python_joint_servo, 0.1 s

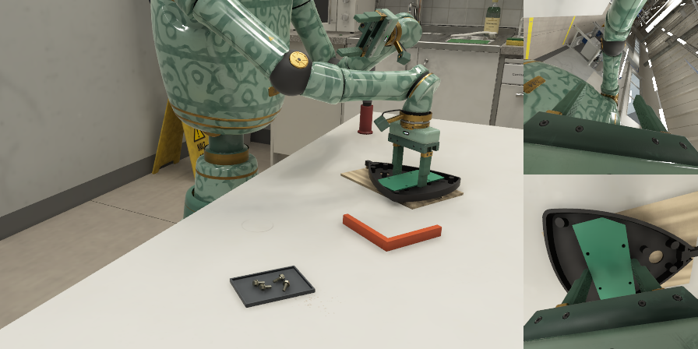R joints 56 1 -63 57 76 -104 20, 517 -22 30, 0 1 -100, -87 50 0, 68. L joints 22 18 -14 115 146 -105 98, 333 42 330, -34 -94 0, 47 -17 87, 84. Torso joints 350. Base. Camera 790 -1188 455, -46 82 -34, 87 49 0
right.servo_j([0.983, 0.014, -1.095, 0.988, 1.327, -1.813, 0.346])
right.gripper.move(0.068)
left.servo_j([0.385, 0.307, -0.244, 2.012, 2.542, -1.829, 1.702])
left.gripper.move(0.084)
torso.move(0.350)
base.move(0.000, 0.000, 0.000)

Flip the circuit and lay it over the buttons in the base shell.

right.servo_j([0.985, 0.013, -1.094, 0.986, 1.328, -1.813, 0.346])
right.gripper.move(0.078)
